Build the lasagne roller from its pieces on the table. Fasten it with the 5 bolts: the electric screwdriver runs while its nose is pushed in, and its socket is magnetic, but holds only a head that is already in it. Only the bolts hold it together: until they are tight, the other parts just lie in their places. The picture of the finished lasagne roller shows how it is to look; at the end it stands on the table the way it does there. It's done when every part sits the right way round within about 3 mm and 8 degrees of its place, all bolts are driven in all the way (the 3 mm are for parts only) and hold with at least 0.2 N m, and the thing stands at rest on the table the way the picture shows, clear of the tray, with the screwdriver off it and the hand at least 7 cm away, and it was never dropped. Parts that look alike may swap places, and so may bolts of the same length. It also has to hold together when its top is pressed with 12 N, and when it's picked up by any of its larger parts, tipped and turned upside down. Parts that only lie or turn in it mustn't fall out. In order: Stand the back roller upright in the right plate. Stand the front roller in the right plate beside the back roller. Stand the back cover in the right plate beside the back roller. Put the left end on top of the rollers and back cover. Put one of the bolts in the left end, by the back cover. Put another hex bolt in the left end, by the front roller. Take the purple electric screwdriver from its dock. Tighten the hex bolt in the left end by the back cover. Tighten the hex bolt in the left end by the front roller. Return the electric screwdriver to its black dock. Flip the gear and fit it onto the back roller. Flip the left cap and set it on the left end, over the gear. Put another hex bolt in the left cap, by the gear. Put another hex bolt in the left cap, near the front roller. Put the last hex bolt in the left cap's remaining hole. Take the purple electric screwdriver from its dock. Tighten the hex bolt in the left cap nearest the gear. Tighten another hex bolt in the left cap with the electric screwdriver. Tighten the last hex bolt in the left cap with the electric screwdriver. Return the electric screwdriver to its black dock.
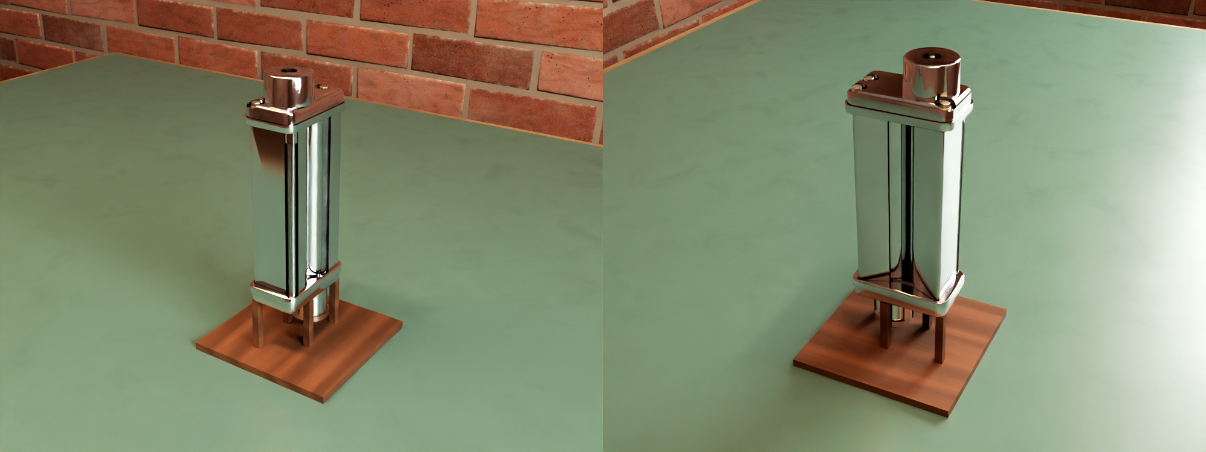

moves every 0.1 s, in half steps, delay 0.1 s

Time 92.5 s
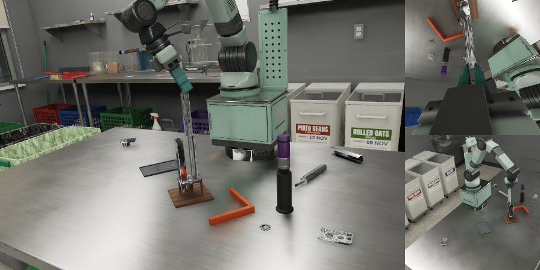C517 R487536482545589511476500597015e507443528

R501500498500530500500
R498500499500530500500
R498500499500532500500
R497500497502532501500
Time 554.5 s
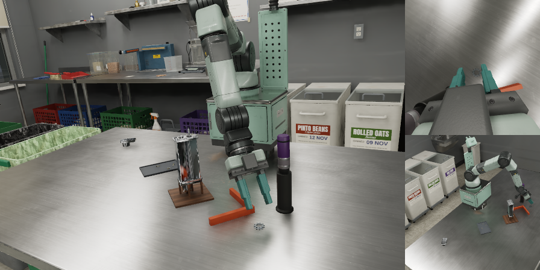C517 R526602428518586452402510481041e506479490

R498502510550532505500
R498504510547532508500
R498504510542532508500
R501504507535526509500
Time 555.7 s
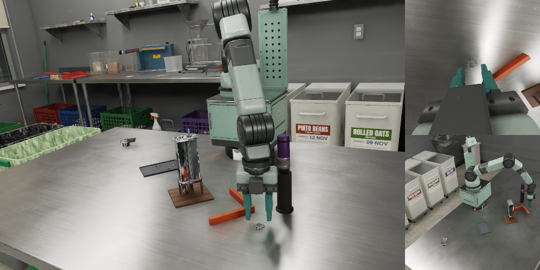C517 R526613431500600500403500523041e521490481

R498516499
R498510499
hold
hold
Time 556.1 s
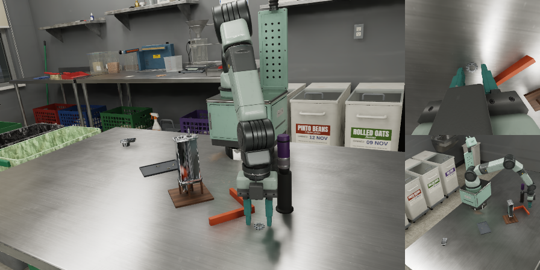C517 R526616431500600500403500523041e521493480

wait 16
R500504500
R499508502
R501508503
R499506502
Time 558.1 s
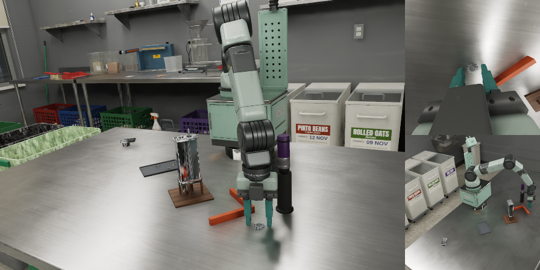C517 R526617431500600500403500523041e521493480

R500504500
R500504500
R500506500
R500506500
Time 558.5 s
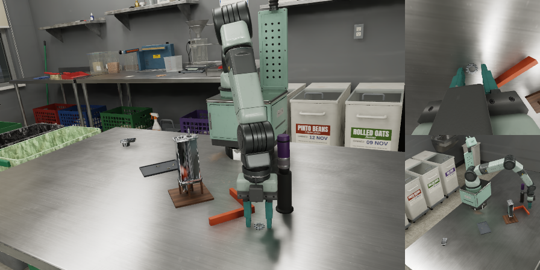C517 R526618431500600500403500523041e521494480

hold
R501500498
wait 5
R500500500500500500493
hold
hold
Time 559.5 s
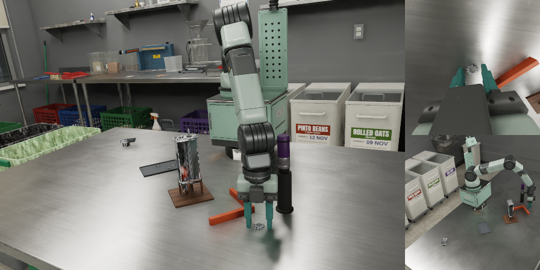C517 R526618431500600500403500523041e521494480

R500500500500500500504
R500500500500500500493
hold
hold
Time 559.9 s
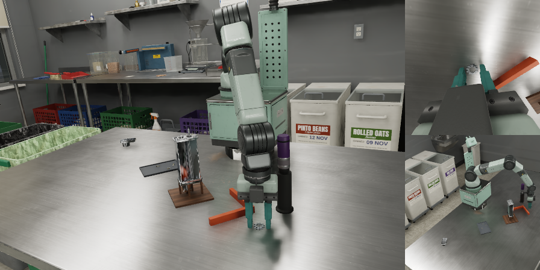C517 R526618431500600500403500523032e521494480

R500500500500500500493
hold
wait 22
R498498499500500500490
R498486499
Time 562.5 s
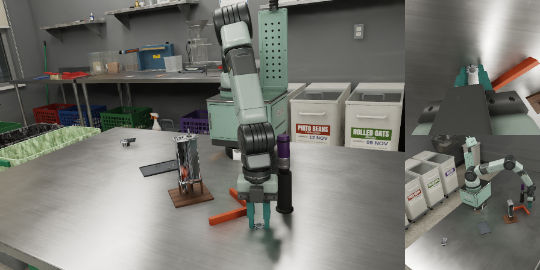C517 R526618431500600500403500523027e521494480

R497468501500498500500
R493448506500490500500
R488430512500484500500
R485412519500476500500
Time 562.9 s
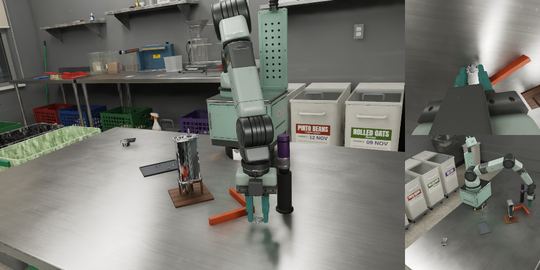C517 R525612431500600500402500520027e520489482

R480400524500470500500
R476394524500466500500
R475398526502466501500
R474394528502466501500
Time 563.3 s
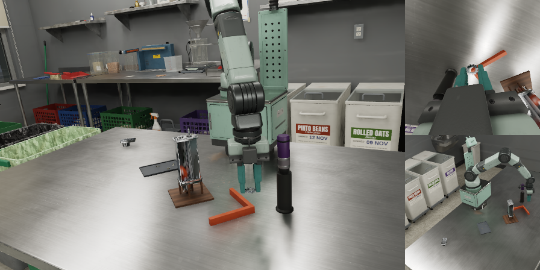C517 R521592436500600499400500500027e515473491

R474396530500464500500
R470402533500458500500
R466412537500452500500
R462434542500446500500
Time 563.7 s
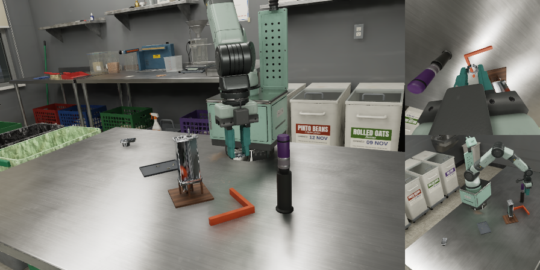C517 R516571442500600499404499473027e510459504

R458456545500440500500
R457478547502438501500
R459490548500440500500
R461496548499438502500
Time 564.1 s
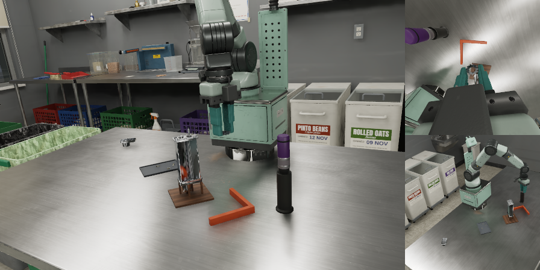C517 R507560451500600499423499437027e504451516

R461500548499438502500
R461502548500440500500
R459502548500440500500
R457502547500438500500
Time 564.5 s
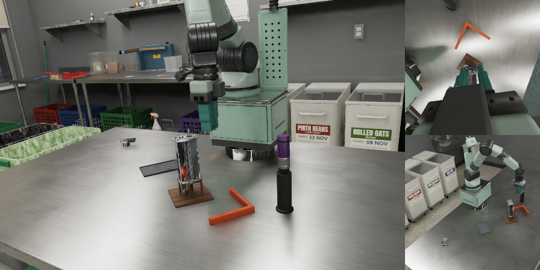C517 R499560461500600498458498409027e497449525

R457502547500438500500
R458500545500438500500
R460498546499440502500e465498548
R466498542499446502500
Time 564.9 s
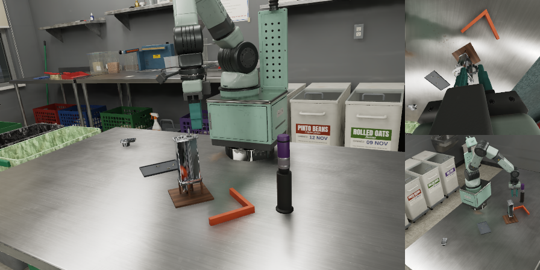C517 R490560471501600498501498400027e491448533

R471498535500456500500
R476498529500464500500
R482502521500474500500
R490514513500486500500
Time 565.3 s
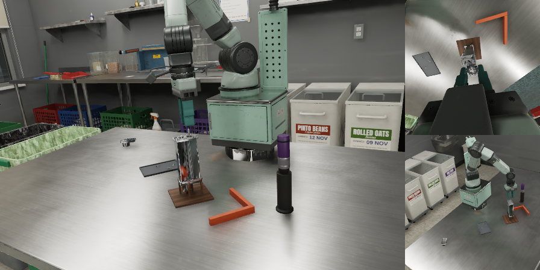C517 R484560479501600498534498406027e486448542

R496526505500494500500
R498528499
R500526500
R500522500
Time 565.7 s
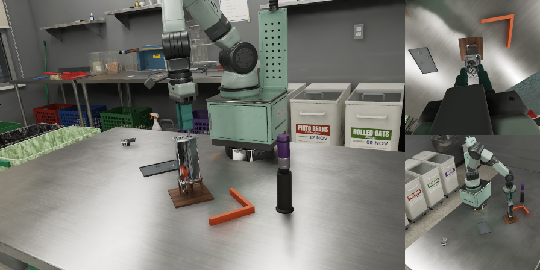C517 R483564480501600498541498409027e483450541

R499518502
R500510500
hold
hold
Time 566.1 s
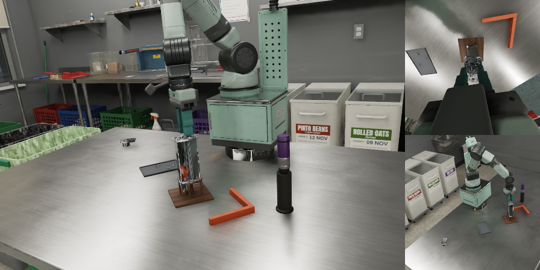C517 R483568480501600498541498409027e482451539

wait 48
R500502500
R500504500499500497500
R499506502
hold
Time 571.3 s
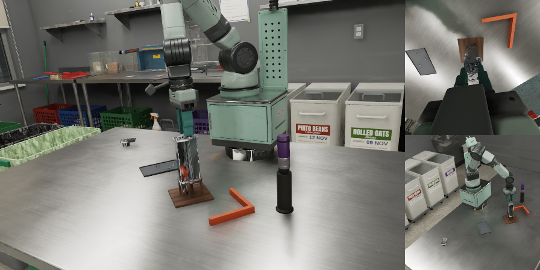C517 R483568480502600498540497409027e481451539

R499504502
R500504500
hold
hold
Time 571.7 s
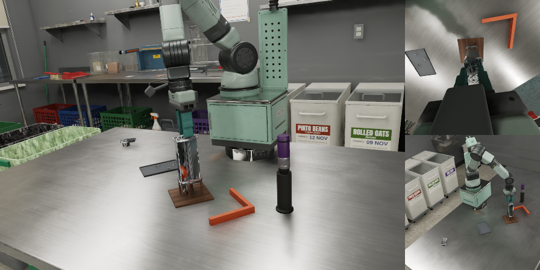C517 R482569480502600497540497409027e481452539

hold
R502500501
R502502501
hold
R499502502
hold
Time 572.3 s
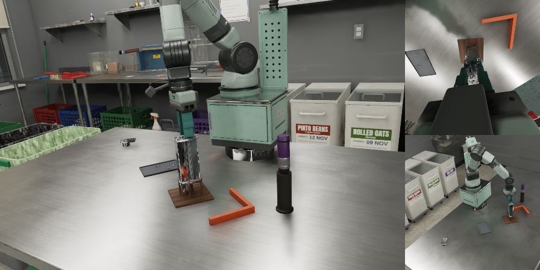C517 R483569481502600498540497409027e481452539

R500502500
hold
R501502498
R500502500
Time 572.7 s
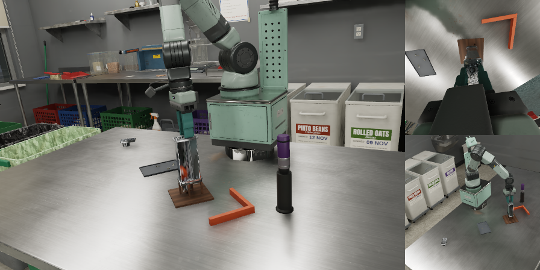C517 R483570481502600498540497409027e481452539

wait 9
R500502500
hold
R500500500
hold
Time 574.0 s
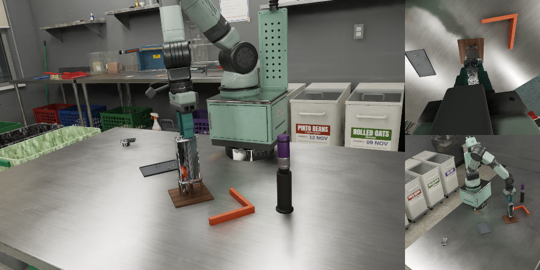C517 R483570481502600498540497409027e481452538

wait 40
R500500500500500500514
R500500500500500500505
hold
hold
hold
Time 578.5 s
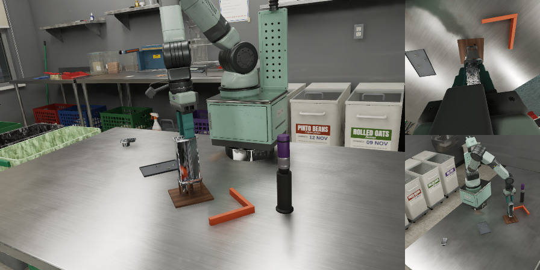C517 R483570481502600498540497409032e481452538

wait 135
R500498500
R500490500
R500484500501500498503
R500486500503504493500
R498492499506508487495
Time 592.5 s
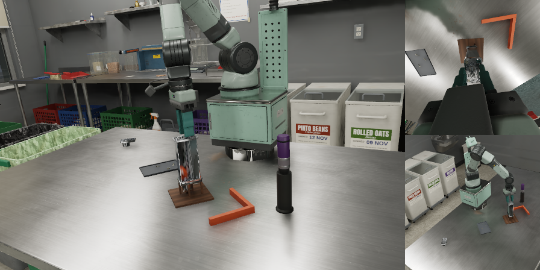C517 R483568481503600498540497409032e481451540

R494496499508512482500
R494498499508514477490
R494498499509516475500
R495500498511514476500
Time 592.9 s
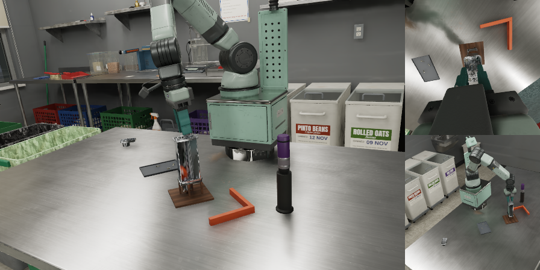C517 R482567480515599502533497406025e475456541

R495500498510512478500
R496500498508510482500
R496502498506508487500
R498508499502504495503
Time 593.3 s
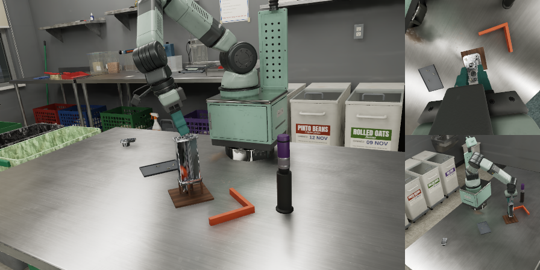C517 R481567480530595506523499403025e468462542

R497510501501502498500
R498510499
R498506499
R500502500500500500495
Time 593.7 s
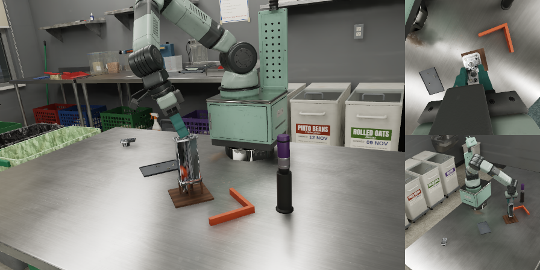C517 R480568480533594507521500402028e466464541

hold
hold
hold
hold
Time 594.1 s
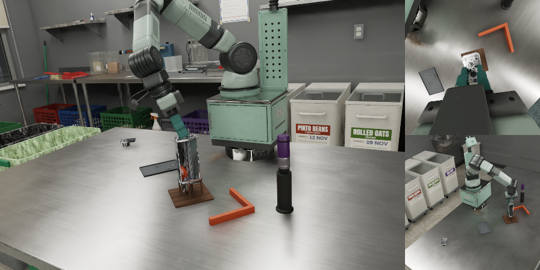C517 R480569480533594507521500402023e466464541

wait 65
R500502500
R500504500500500500496
hold
hold
R501500498500500500496
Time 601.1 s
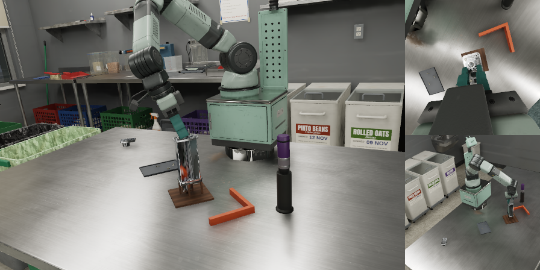C517 R480569480533594507521500402019e466465541

R501500498500500500496
R500500500500500500496
R500500500500500500496
hold
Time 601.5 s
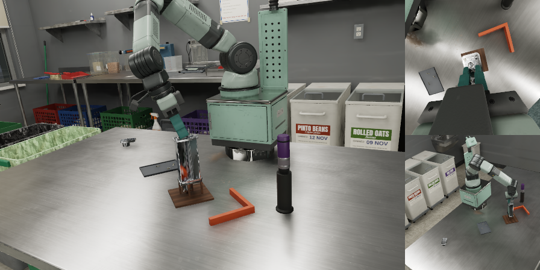C517 R480569480533594507521500402015e466465541

R500500500500498500496
R499500502500494500500
R499500502500490500500
R499500502500486500500
R501500503500486500500
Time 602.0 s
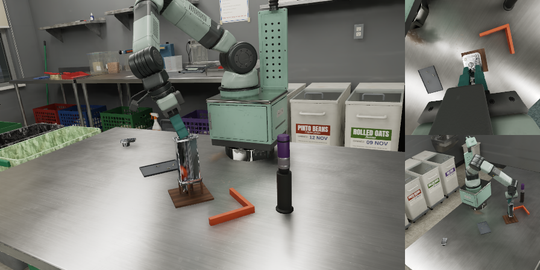C517 R480569480533594509526500403015e466465540

R501500503500488500500
R502500501500492500500
hold
R502500501500498500500
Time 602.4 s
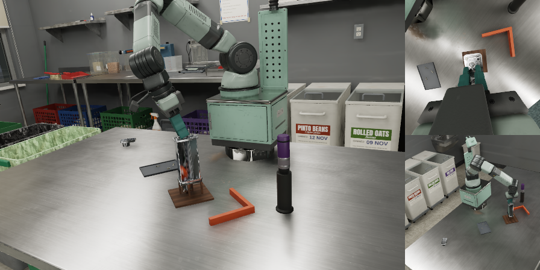C517 R480569480532594511533500406015e465466540

hold
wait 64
R500500500501500498514
R500500500501500498509
hold
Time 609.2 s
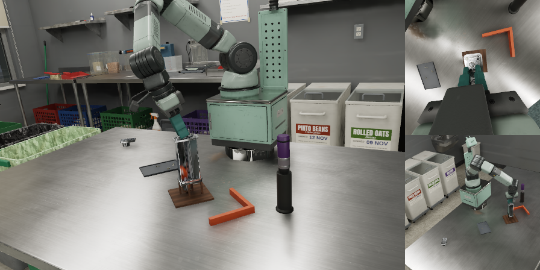C517 R480569480532594511534500406015e465466540

hold
hold
hold
hold
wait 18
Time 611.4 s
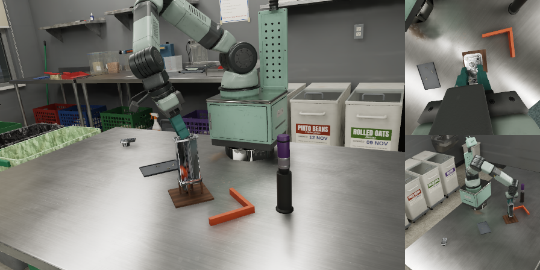C517 R480569480532594511534500406024e465466540

hold
hold
hold
hold
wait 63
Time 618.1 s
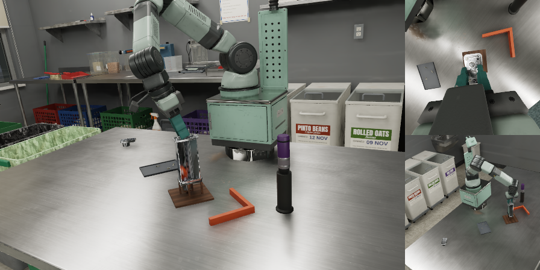C517 R480569480532594511534500406024e465466540

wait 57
R500498500
R502490501
R502480501
R500468500
R500460500
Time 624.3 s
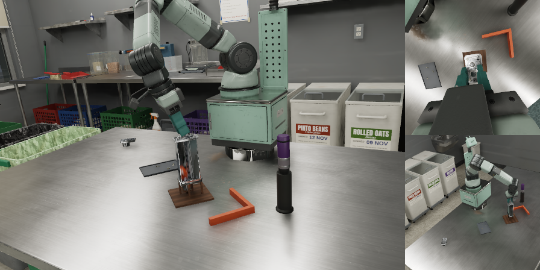C517 R481566480532594511534500406024e466465540

R500460500
R500468500
R500478500
R500486500
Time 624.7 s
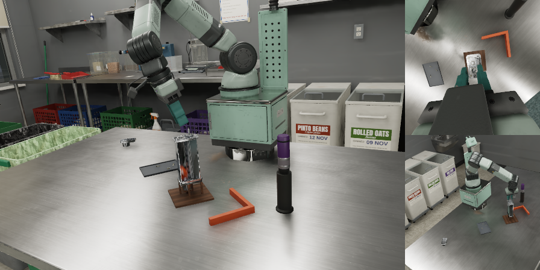C517 R481559480532594511534500406024e469461543

R500494500
hold
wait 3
R497500501
R490504502499506502500
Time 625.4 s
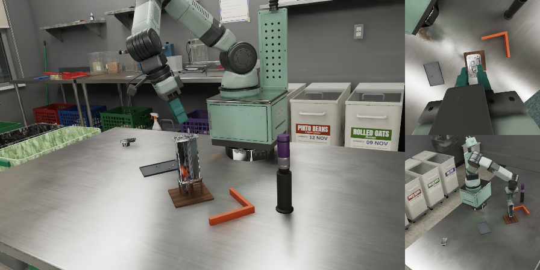C517 R481557480532594511534500406024e469460543

R478512505497518501500
R464520508496530500500
R444528512493540501500e477512538
R431534517492550503500
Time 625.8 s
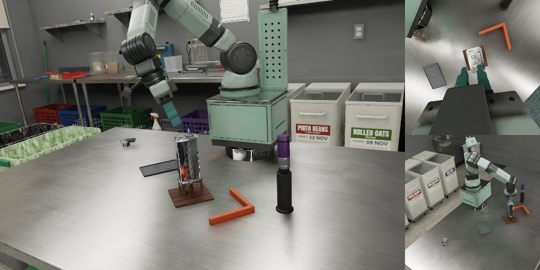C517 R475560481533594504519498402024e468460546

R416540526490562502500e469518561
R408542536488570501500
R392548551488580501500e472522582
R381550565487588501500
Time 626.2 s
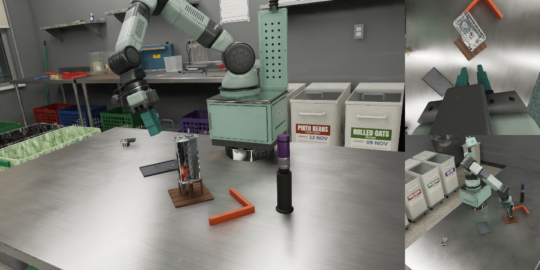C517 R457569488529594483474491404024e462464557

R377550581485594500500e481528601
R374550601485600500500
R376548620483602499500e497530615
R381546640480604500500
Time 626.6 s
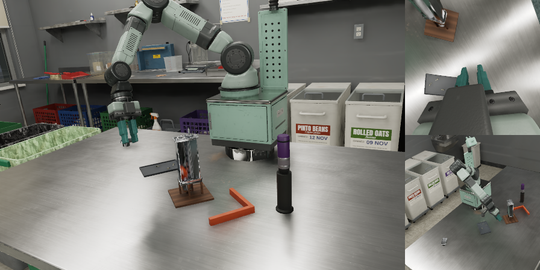C517 R431579506509591460419483444024e458469577

R388544658478606499500
R400540675478608501500
R421536682477604503500
R442532689476598505500
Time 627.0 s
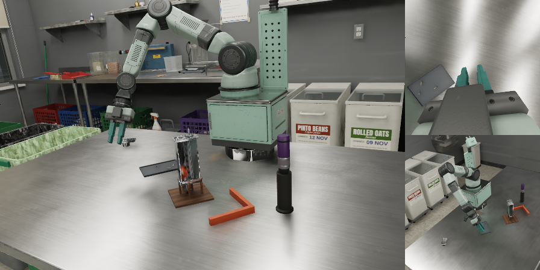C517 R409588540473584452404480520024e461476601

R461528691476594505500e555532603
R480524688475590506500
R496520676477582507500e558522576
R510518669479576508500
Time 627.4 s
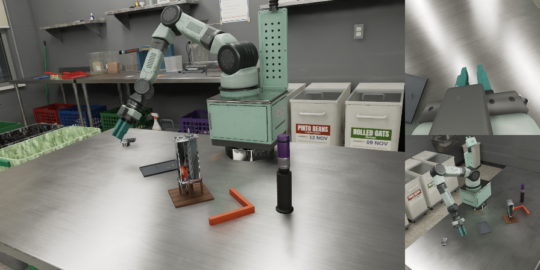C517 R403594579442575467439487578024e473483624

R519514644483564510500e553518554
R525512625485556509500
R527508606487548510500e543514537
R526506584490538509500
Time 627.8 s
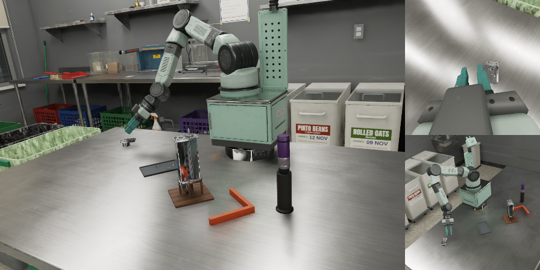C517 R407597609427568488480496598024e485487636

R520504557493526506500
R513502534497516503500
R505502513
hold
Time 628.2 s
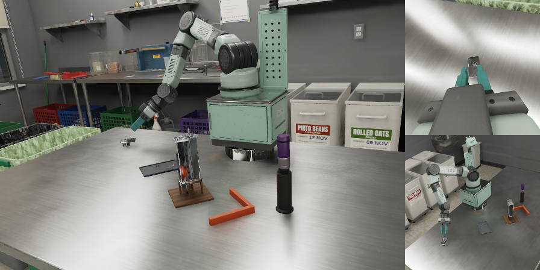C517 R411597619424564498497500600024e491489641

hold
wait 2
R497504501500500500530
R491516500
R485528500
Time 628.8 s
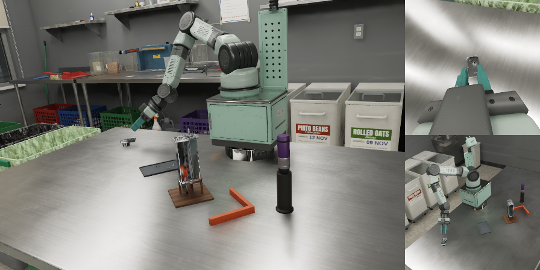C517 R410598620424564498497500600024e491490641

R483536499
R483536499
R487530499
R494518499
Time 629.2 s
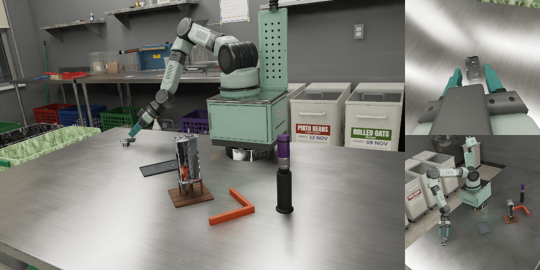C517 R407605619424564498497500600054e487496642

R497508501
hold
hold
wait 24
R498506499499500502500
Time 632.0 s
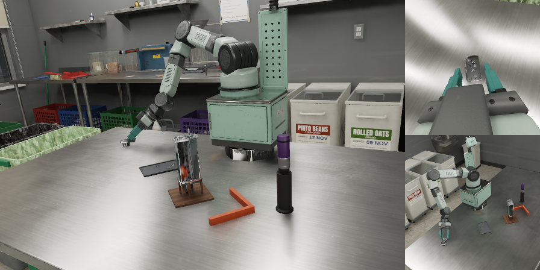C517 R406607619424564498497500600054e486498642

R497514501
R497514501
R499510502
R500506500
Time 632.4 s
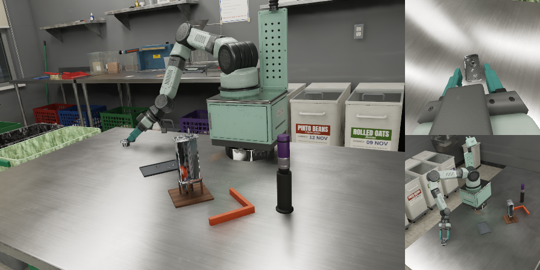C517 R406609619423564498497500600054e486501643

R500504500
hold
R500500500500502500492
hold
